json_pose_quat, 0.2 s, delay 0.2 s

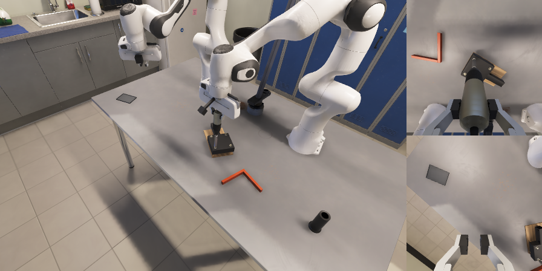R 502 -422 331, -18 -19 -97, -71 71 0, 17. L 467 84 271, 0 0 -100, -1 -100 0, 36. Camera 1023 556 841, -51 -51 -69, -72 69 2
{"right": {"position": [0.502, -0.422, 0.331], "rotation": [0.122, 0.380, -0.915, 0.052], "gripper": 0.017}, "left": {"position": [0.467, 0.084, 0.271], "rotation": [0.001, -1.000, 0.003, -0.002], "gripper": 0.036}}

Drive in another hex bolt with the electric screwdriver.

{"left": {"position": [0.466, 0.085, 0.265], "gripper": 0.000}}
